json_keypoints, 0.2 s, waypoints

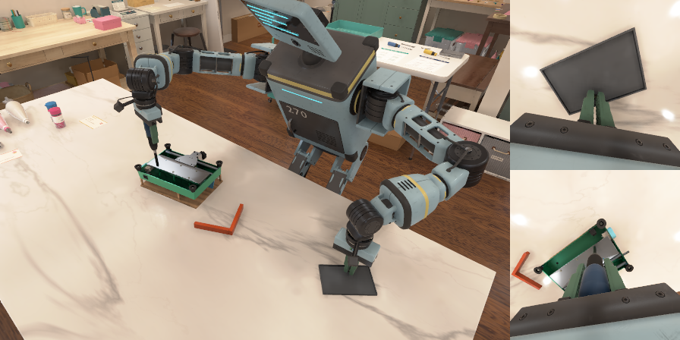R 595 -325 208, 1 0 -100, -17 -99 0, 34. L 488 415 15, 0 0 -100, 7 -100 0, 6. Base. Camera 1126 597 827, -61 -52 -60, -65 76 1
{"right": {"points": [593.6, -324.8, 327.8, 599.8, -298.5, 207.8, 590.6, -351.7, 207.8]}, "left": {"points": [488.1, 415.4, 135.0, 489.2, 402.3, 15.0, 487.3, 428.4, 15.0]}, "base": [0.0, 0.0, 0.000]}

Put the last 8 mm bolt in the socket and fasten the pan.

{"right": {"points": [593.7, -325.0, 326.8, 597.5, -314.7, 206.9, 594.1, -334.6, 206.8]}, "left": {"points": [492.1, 420.0, 136.0, 493.0, 408.4, 16.0, 491.3, 431.6, 16.0]}, "base": [0.0, 0.1, 0.000]}
